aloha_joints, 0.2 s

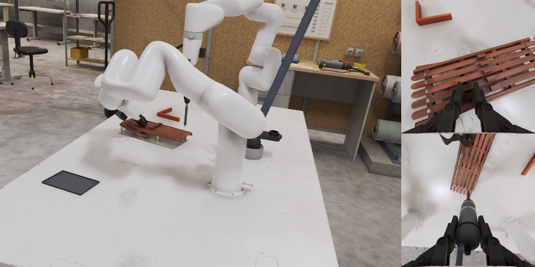R joints 51 -17 2 124 1 73 47, 295 -18 292, 0 1 -100, 8 -100 -1, 35. L joints 146 -59 -114 110 -10 48 -94, 483 8 75, -38 -60 -70, -85 53 0, 20. Camera -16 1429 593, 15 -93 -35, -97 -20 10
[2.548, -1.034, -1.995, 1.924, -0.176, 0.841, -1.643, 0.23, 0.884, -0.305, 0.031, 2.170, 0.019, 1.266, 0.825, 0.40]

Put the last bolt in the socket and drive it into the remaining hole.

[2.550, -1.037, -2.006, 1.932, -0.183, 0.829, -1.646, 0.23, 0.884, -0.304, 0.031, 2.175, 0.019, 1.260, 0.825, 0.22]
